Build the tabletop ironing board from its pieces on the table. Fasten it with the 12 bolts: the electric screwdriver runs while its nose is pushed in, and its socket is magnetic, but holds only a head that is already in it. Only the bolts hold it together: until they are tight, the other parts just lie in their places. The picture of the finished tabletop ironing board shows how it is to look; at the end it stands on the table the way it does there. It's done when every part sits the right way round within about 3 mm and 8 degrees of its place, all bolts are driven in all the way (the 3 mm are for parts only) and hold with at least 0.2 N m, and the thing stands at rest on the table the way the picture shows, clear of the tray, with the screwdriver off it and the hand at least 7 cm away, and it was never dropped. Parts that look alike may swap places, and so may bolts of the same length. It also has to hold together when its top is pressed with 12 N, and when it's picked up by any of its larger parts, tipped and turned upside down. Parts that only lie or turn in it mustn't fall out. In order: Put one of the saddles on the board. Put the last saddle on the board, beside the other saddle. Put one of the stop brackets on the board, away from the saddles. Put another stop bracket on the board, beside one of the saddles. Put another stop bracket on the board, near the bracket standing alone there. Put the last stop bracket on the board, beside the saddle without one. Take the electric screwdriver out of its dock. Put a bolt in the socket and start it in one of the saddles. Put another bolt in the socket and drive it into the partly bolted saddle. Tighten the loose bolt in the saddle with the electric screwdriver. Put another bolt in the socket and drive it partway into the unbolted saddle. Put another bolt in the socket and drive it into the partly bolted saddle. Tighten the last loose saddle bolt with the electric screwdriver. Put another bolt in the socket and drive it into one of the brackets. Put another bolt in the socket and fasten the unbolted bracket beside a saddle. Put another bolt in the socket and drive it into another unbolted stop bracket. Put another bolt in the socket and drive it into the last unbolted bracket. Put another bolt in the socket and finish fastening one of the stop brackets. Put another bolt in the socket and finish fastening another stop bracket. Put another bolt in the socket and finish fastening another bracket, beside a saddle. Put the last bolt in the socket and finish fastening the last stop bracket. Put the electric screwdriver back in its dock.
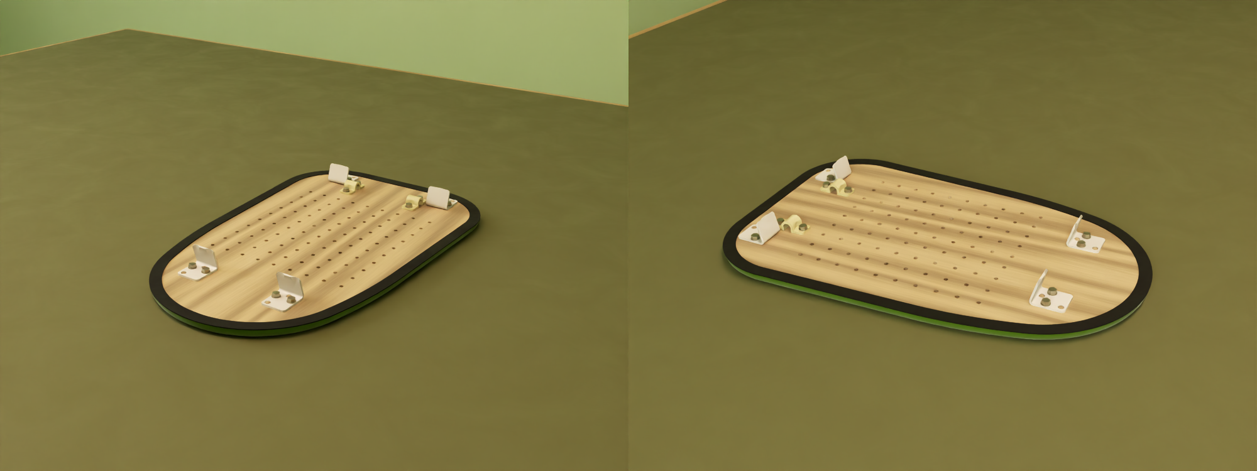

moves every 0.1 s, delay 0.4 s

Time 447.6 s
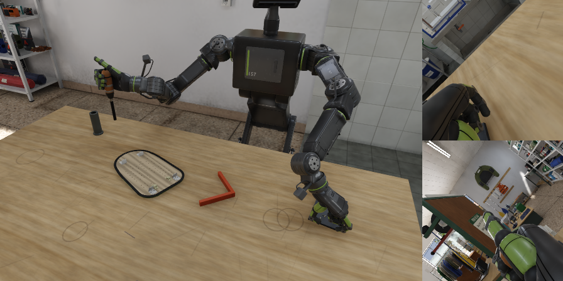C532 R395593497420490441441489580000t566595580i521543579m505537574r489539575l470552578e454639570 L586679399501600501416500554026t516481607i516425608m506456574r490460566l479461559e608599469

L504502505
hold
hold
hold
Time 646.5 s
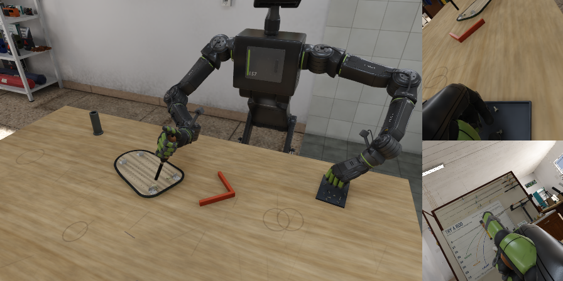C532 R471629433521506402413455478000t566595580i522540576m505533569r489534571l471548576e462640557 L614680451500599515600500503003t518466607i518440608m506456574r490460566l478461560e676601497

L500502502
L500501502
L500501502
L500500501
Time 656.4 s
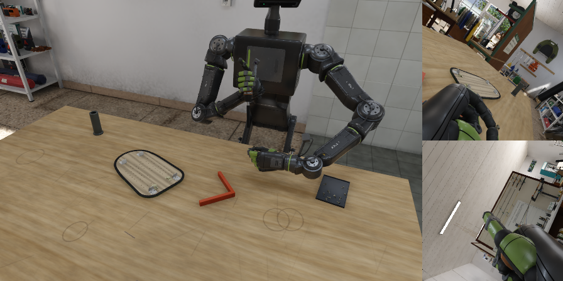C532 R541586488533454418406480474000t566595580i522539576m505533568r489534571l471548576e495660556 L539655475455518587589513543000t518460605i519446607m507456567r490459559l479459554e641623479

hold
hold
hold
hold
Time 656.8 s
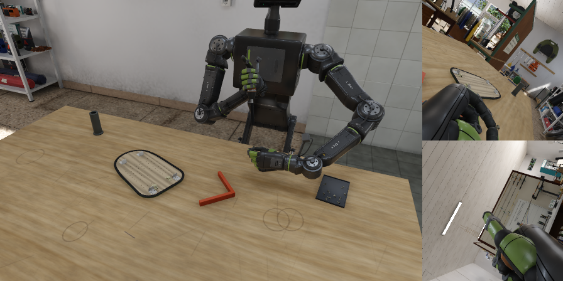C532 R542585489533452419406480473000t566595580i522539576m505533568r489534571l471548576e496660556 L539655475455519587589513543000t518460605i519446607m507456567r490459559l479459554e641623479

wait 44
R499499501
R500506499 L500499501500503499500
R501515496 L499498501500508497500
R502523491e493502506 L497498500501515494500
R502529487 L497498499501519492500
R501525488 L497498499500518492500
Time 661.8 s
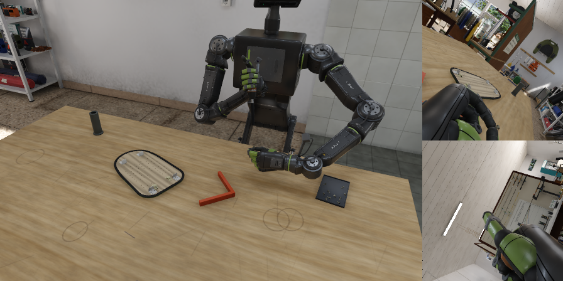C532 R543585489533452419406480473000t566595580i522539576m505533568r489534571l471548576e495660556 L539655475455519588589513543000t518460605i519446607m507456567r490459559l479459554e640623479

R502517493 L498498500500514494500
R502508498 L499498501500508497500
R501504500 L500498501500503499500
R499502500
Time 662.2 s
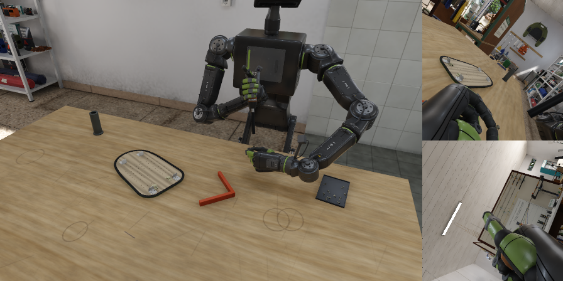C532 R543597484533452419406480473000t566595580i522539576m505533568r489534571l471548576e493661559 L539654474478521595597504522000t518460605i519446607m507456567r490459559l479459554e627619474

R499500500
hold
hold
hold
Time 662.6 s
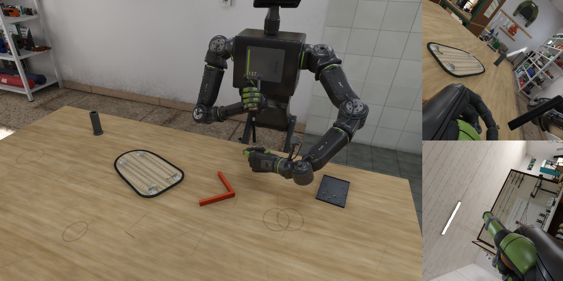C532 R544601483533452419406480473000t566595580i522539576m505533568r489534571l471548576e493662560 L540654474488521597599500512000t518460605i519446607m507456567r490459559l479459554e623619473

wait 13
Lt499499500
hold
Li500502500
Lt500499499
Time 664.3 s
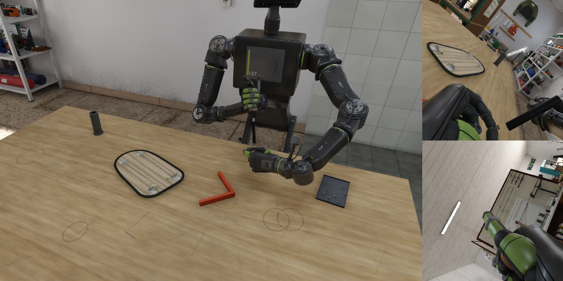C532 R544601483533452419406480473000t566595580i522539576m505533568r489534571l471548576e493662560 L539654474488521597599500512000t518460605i519446607m507456567r490459559l479459554e623619473

hold
Lt500498499
hold
hold
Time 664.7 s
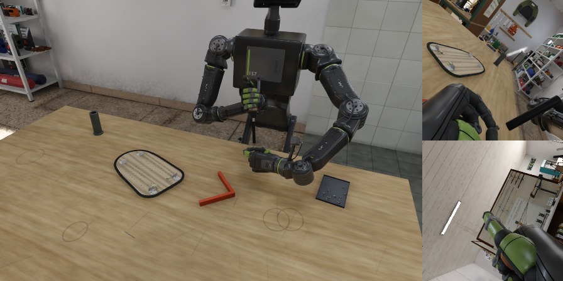C532 R544601483533452419406480473000t566595580i522539576m505533568r489534571l471548576e493662560 L539654474488521597599500512000t517460605i519447607m507456567r490459559l479459554e623619473

hold
hold
hold
Lt501498499
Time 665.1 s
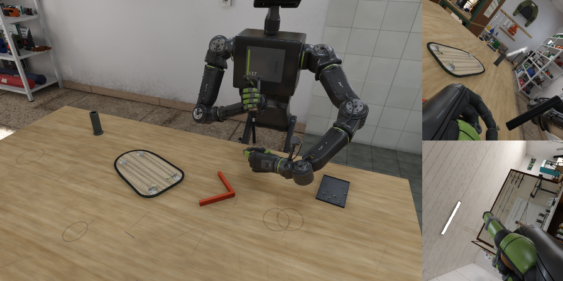C532 R544601483533452419406480473000t566595580i522539576m505533568r489534571l471548576e493662560 L539654474488521597599500512000t517460605i519447607m507456567r490459559l479459554e623619473

hold
hold
hold
hold
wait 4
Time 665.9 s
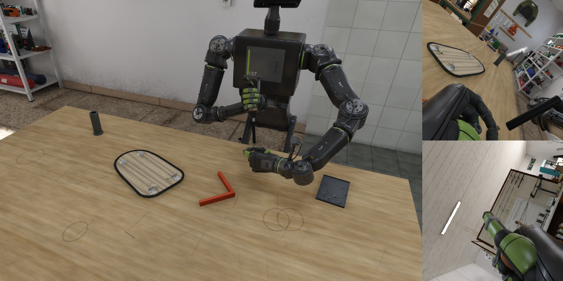C532 R544601483533452419406480473000t566595580i522539576m505533568r489534571l471548576e493662560 L539654474488521597599500512000t517460606i519447607m507456567r490459559l479459554e623619473

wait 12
R499498499
R498499497
R498501496
R499503496
R499502498
hold
hold
hold
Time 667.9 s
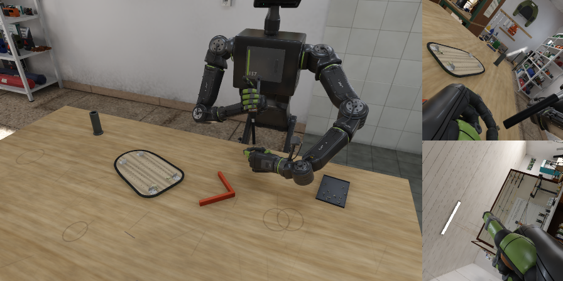C532 R543601481533452419406480473000t566595580i522539576m505533568r489534571l471548576e493661560 L539654474488521597599500512000t517460606i519447607m507456567r490459559l479459554e623619473

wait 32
Li500502498
hold
hold
hold
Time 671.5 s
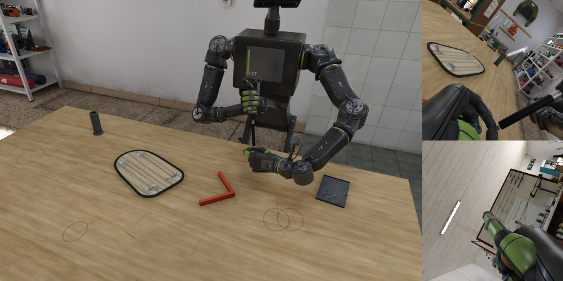C532 R543602480533452419406480473000t566595580i522539576m505533568r489534571l471548576e493661560 L539654474488521597599500512000t517460606i519447607m507456567r490459559l479459554e623619473

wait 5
Li500502499
hold
hold
hold
hold
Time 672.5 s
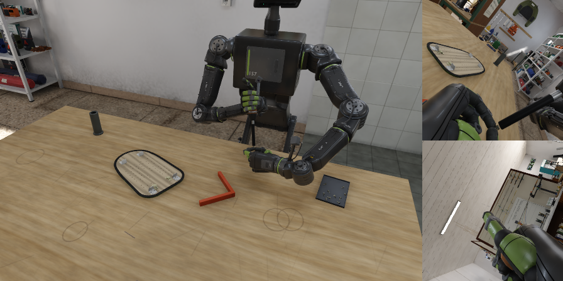C532 R543602480533452419406480473000t566595580i522539576m505533568r489534571l471548576e493661560 L539654474488521597599500512000t517460605i519447607m507456567r490459559l479459554e623619473

hold
Lt501498499
hold
hold
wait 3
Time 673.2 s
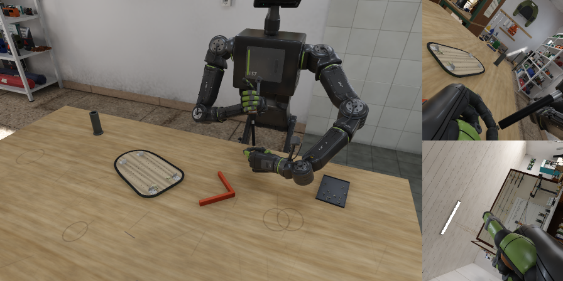C532 R543602480533452419406480473000t566595580i522539576m505533568r489534571l471548576e493661560 L539654474488521597599500512000t518460605i519447607m507456567r490459559l479459554e623619473

hold
hold
hold
R500499501
R500502501
R500503501
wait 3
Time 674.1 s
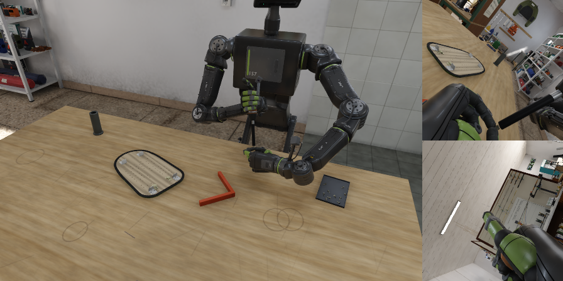C532 R543602480533452419406480473000t566595580i522539576m505533568r489534571l471548576e493662560 L539654474488521597599500512000t518460605i519447607m507456567r490459559l479459554e623619473

hold
hold
hold
hold
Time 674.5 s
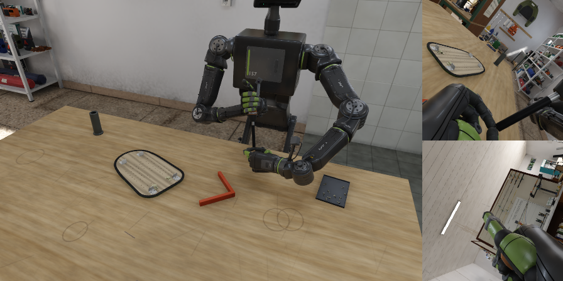C532 R543603480533452419406480473000t566595580i522539576m505533568r489534571l471548576e493662560 L539654474488521597599500512000t518460605i519447607m507456567r490459559l479459554e623619473

hold
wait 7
L500498502499496502500
L501498502499490505500
L501498502499489505500
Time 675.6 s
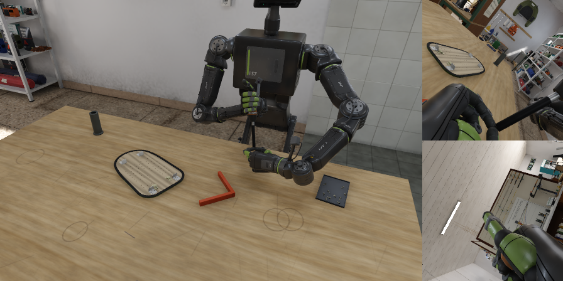C532 R543603480533452419406480473000t566595580i522539576m505533568r489534571l471548576e493662560 L539654474488521597599500512000t518460605i519447607m507456567r490459559l479459554e623619473

L500498501499491504500
L499499501500500500500
L499499502501510496500
L498499501501515493500
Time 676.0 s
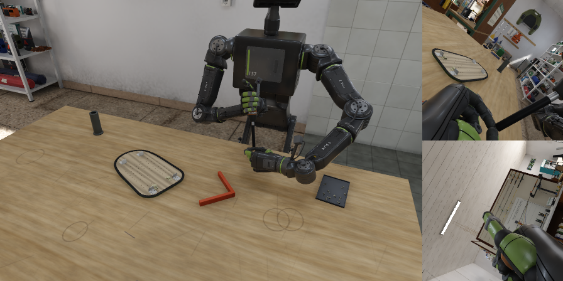C532 R543603480533452419406480473000t566595580i522539576m505533568r489534571l471548576e493662560 L539654474477521595597505522000t518460605i519446607m507456567r490459559l479459554e630620475

L497499501501517492500
L498498501501515493500
L499498501500511494500
L499499501500506496500
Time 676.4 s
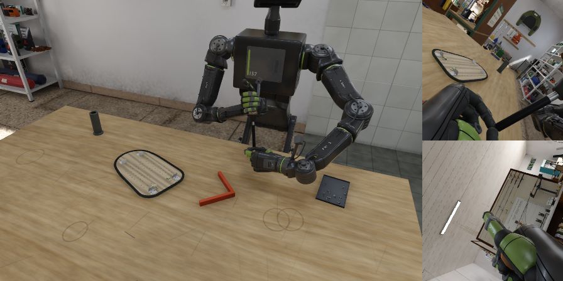C532 R543603480533452419406480473000t566595580i522539576m505533568r489534571l471548576e493662560 L539654475487521597599501513000t518460605i519446607m507456567r490459559l479459554e624619473

L499501500
L500503499500498502500
Ri500500497 L501504499499493504500
Rm500501495 L502505498499490504500
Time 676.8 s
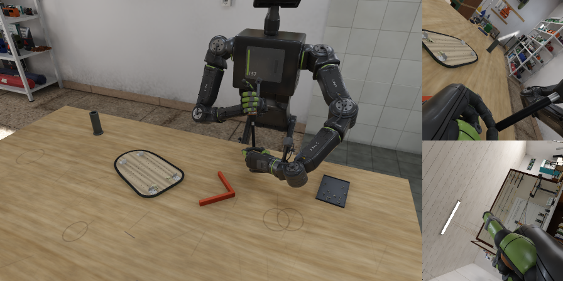C532 R543603480533452419406480473000t566595580i522539576m505533568r489534571l471548576e493662560 L540654474505521598600493497000t518460605i519447607m507456567r490459559l479459554e613617472

R501498502501500500500 L503505498499489505500
L502503499499492504500
L501501500i500501500
Rr500501496
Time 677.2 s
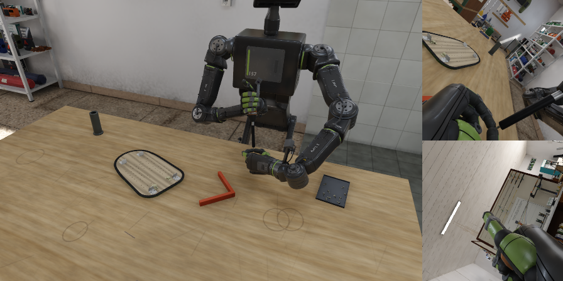C532 R543603480533452419406480473000t566595580i522539576m505533568r489534571l471548576e493662560 L540656473496521598600497505000t518459605i519447607m507456567r490459559l479459554e617619473

L499498501
hold
hold
hold
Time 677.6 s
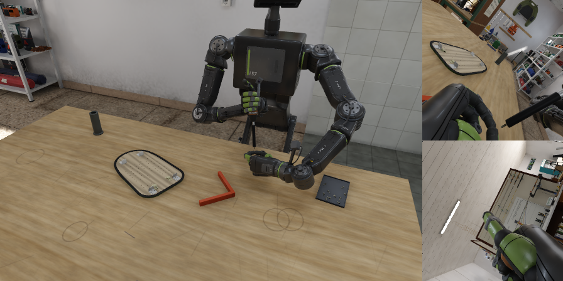C532 R544603480533452419406480473000t566595580i522539576m505533568r489534571l471548576e493662560 L540657473488522597599500512000t518459605i519447607m507456567r490459559l479459554e621620474

hold
hold
hold
hold
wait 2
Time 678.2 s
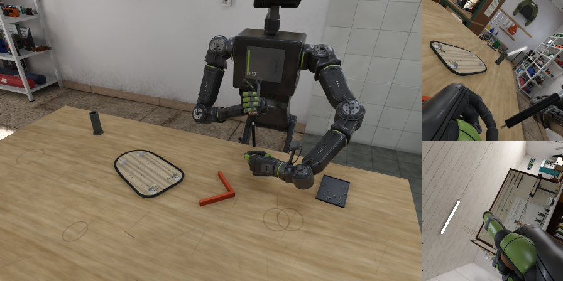C532 R544603480533452419406480473000t566595580i522539576m505533568r489534571l471548576e493662560 L540657473489522597599500512000t518459605i519447607m507456567r490459559l479459554e621620474

hold
hold
hold
hold
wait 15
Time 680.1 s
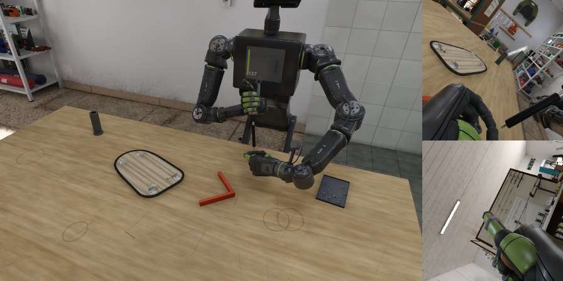C532 R544603480533452419406480473000t566595580i522539576m505533568r489534571l471548576e493662560 L540657473489522597599500512000t518459605i519447607m507456567r490459559l479459554e621620474

hold
hold
hold
hold
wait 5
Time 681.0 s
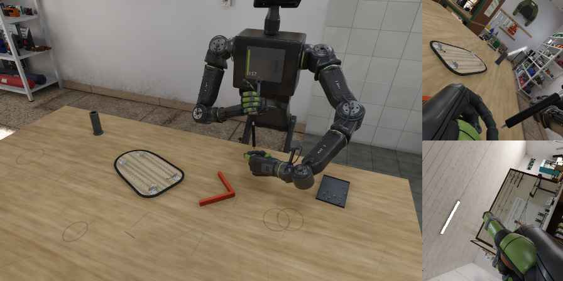C532 R544603480533452419406480473000t566595580i522539576m505533568r489534571l471548576e493662560 L540657473489522597599500512000t518459605i519447607m507456567r490459559l479459554e621620474

hold
hold
hold
hold
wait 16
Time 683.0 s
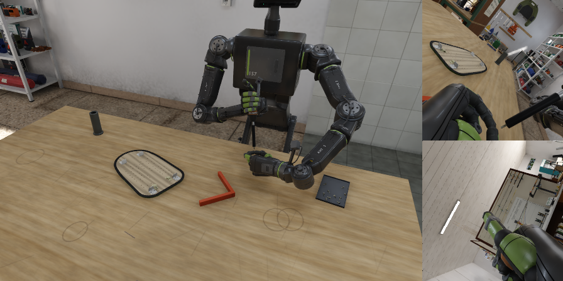C532 R544603480533452419406480473000t566595580i522539576m505533568r489534570l471548576e493662560 L540657473489522597599500512000t518459605i519447607m507456567r490459559l479459554e621620474

hold
hold
hold
hold
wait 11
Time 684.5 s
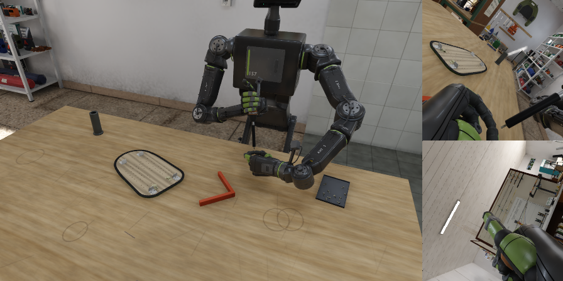C532 R544603480533452419406480473000t566595580i522539576m505533568r489534570l471548576e493662560 L540657473489522597599500512000t518459605i519447607m507456567r490459559l479459554e621620474

hold
hold
hold
hold
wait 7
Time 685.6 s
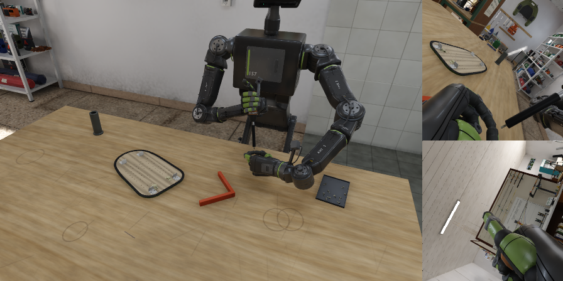C532 R544603480533452419406480473000t566595580i522539576m505533568r489534570l471548576e493662560 L540657473489522597599500512000t518459605i519447607m507456567r490459559l479459554e621620474

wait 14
R498495502 L501501501499500500500m500500501r500500501
R495488504 L505504500497501501500t500502500i500498500m500500502r500500502l500500501
R486486502501500500500 L512506499493503503500t499505501i499494501m500499504r500500504l500500503
R471494493503501500500 L522505500486505507500t499507502i499493501m500500504r500500504l500502505
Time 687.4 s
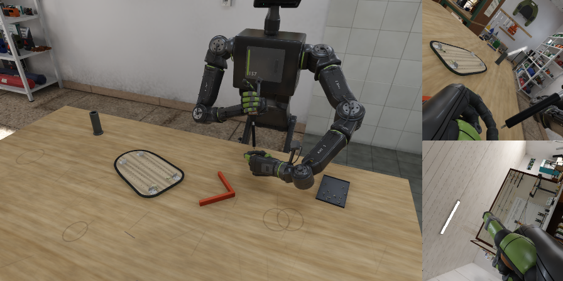C532 R544603480533452419406480473000t566595580i522539576m505533568r489534570l471548576e493662560 L540657473489522597599500512000t518459605i519447607m507456567r490459559l479459554e621620474

R459502484505502501500 L529504501481506509500t499505501m500499504l501502503
R454505481506503501500e467489506 L531503502480507509500t500503500r500500502l500501502
R453505481506503500500 L528503503482507508500m499500502l500500501
R452506480505502500500 L521502503486505507500r500501501
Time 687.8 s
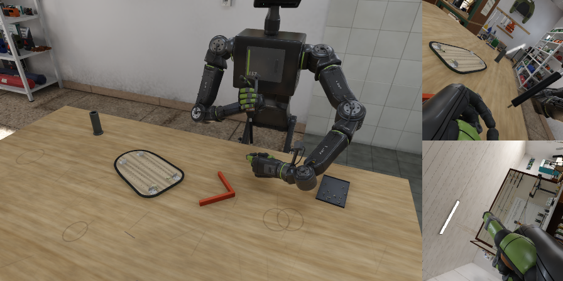C532 R537600479533454418406481473000t566595580i522539576m505533568r489534570l471548575e489661561 L545660472491532594600507507000t518463606i518442608m507456570r490459563l478460557e624620474

R452507480505502500500 L512500502491503504500r500501501
R451509482506503500500 L505499502496502502500m500500501r500501501
R451509483506503500500e473484510
R452509483506503501500
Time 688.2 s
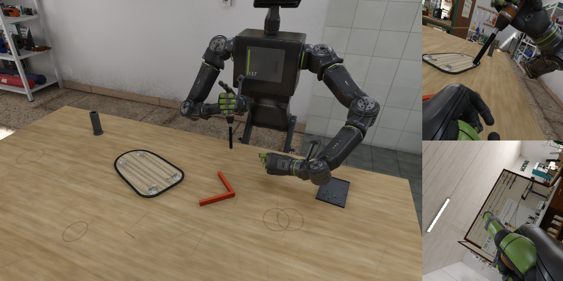C532 R517603471530461413405482475000t566595580i522539576m505533568r489534570l471548575e476656564 L557663472493554584598520495003t517466606i518440608m506456573r490459565l478461559e635616475

R452509482506503501500
R452509480506503500500
R453509479506503500500
R455511479506502501500
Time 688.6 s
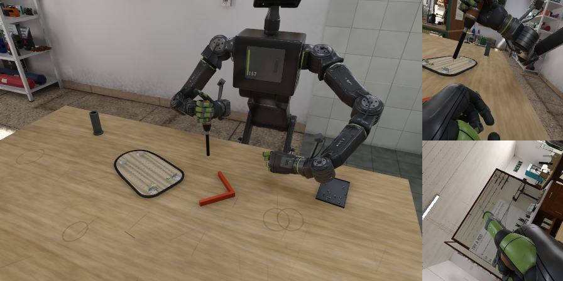C532 R495608463527468409404484477000t566595580i522539576m505533568r489534570l471548575e465649569 L559663472494557582597522492003t517466606i518440608m506456574r490460566l479461560e636616475

R455510480506502501500
R454508481507503500500e487484496
R454506481506503500500
R455509481506503501500
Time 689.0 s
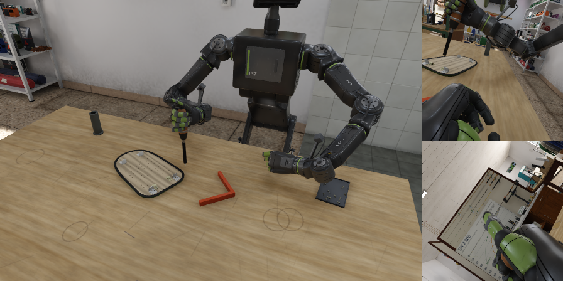C532 R475613454524475406403486479000t566595580i522539575m505533568r489534570l471548575e459644570 L558663472494557582597522492003t517466606i518440608m506456574r490460566l479461560e636616475

R463513483505502501500
R478519490504501500500
R493520496
R500514500 L501499501
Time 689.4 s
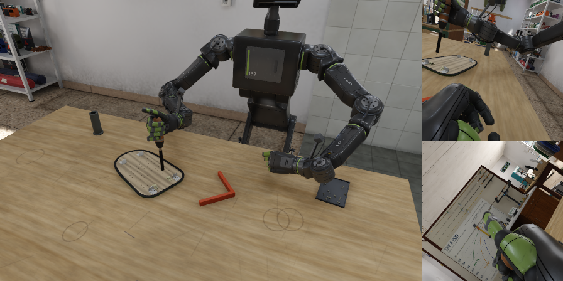C532 R454617445520483404403487482000t566595580i522539575m505532568r489534570l471548575e455638568 L558663472494557582597522492003t517466606i518440608m506456574r490460566l479461560e636616475

R502507502
R502504502
R502502502
R501500501
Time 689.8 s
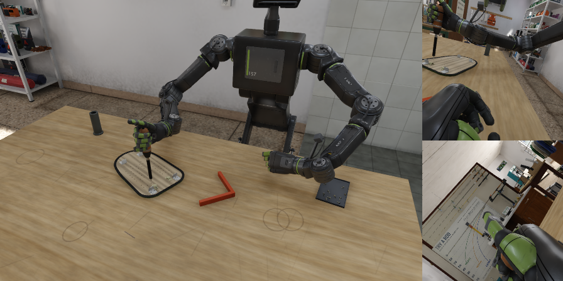C532 R448625443520485403402488482000t566595580i522539575m505532568r489534570l471548575e456640567 L558663472494557582597522492003t517466606i518440608m506456574r490460566l479461560e636616475

hold
hold
hold
hold
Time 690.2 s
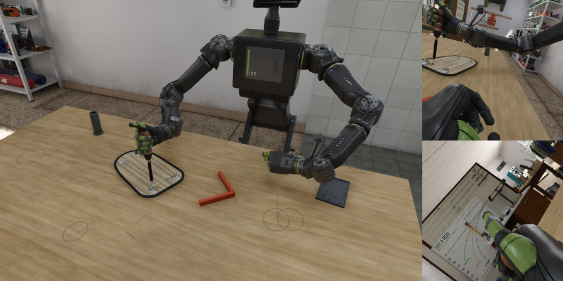C532 R448627443519485403402488482000t566595580i522539575m505532568r489534570l471548575e457640568 L558663472494557582597522492003t517466606i518440608m506456574r490460566l479461560e636616475

hold
hold
hold
hold
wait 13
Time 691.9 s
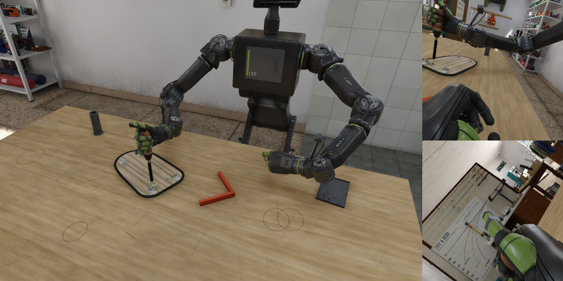C532 R449627443520485403402488482000t566595580i522539575m505532568r489534570l471548575e457640568 L558663472494557582597522492003t517466606i518440608m506456574r490460566l479461560e636616475

hold
hold
hold
hold
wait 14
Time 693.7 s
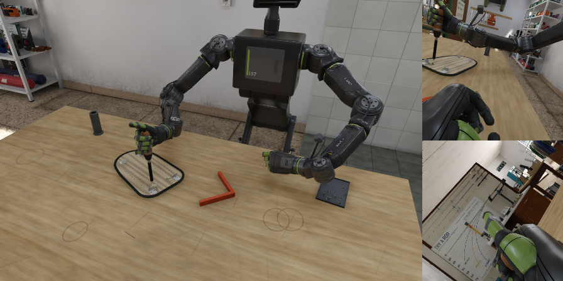C532 R449627443520485403402488482000t566595580i522539575m505532568r489534570l471548575e457640568 L558663472494557582597522492003t517466606i518440608m506456574r490460566l479461560e636616475

hold
hold
hold
hold
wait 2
